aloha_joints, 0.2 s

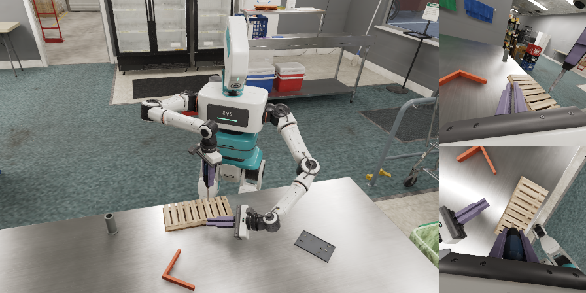R joints 104 13 -92 92 -77 90 119, 429 -2 209, 1 0 -100, -64 -76 -1, 30. L joints 62 36 -80 62 -28 59 -74, 557 49 100, 3 -95 -30, -90 -15 41, 7. Torso joints 324. Base. Camera 1360 302 1035, -80 -22 -55, -28 96 3
[1.080, 0.624, -1.391, 1.079, -0.484, 1.026, -1.288, 0.06, 1.813, 0.233, -1.611, 1.608, -1.343, 1.576, 2.072, 0.24, 0.324, 0.000, 0.000, 0.000]

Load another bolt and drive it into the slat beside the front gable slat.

[1.176, 0.726, -1.497, 1.177, -0.511, 1.017, -0.940, 0.07, 1.808, 0.209, -1.612, 1.732, -1.343, 1.544, 2.216, 0.00, 0.324, 0.000, 0.000, 0.000]
